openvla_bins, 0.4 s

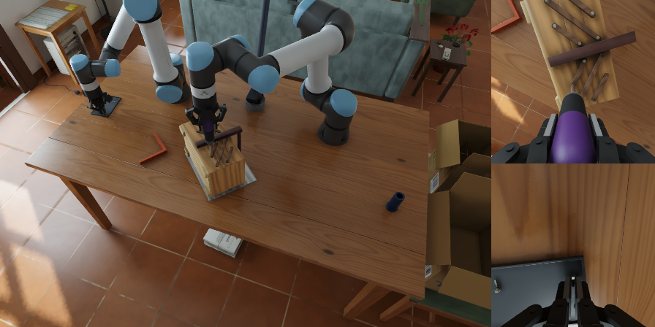R -719 -269 1621, 0 61 80, -36 74 -57, 4. L -129 -131 1109, -1 60 80, 98 -14 11, 35. Camera 1169, 0 -60 -80

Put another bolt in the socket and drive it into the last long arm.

129 125 130 128 128 128 15 128 128 128 128 128 128 77
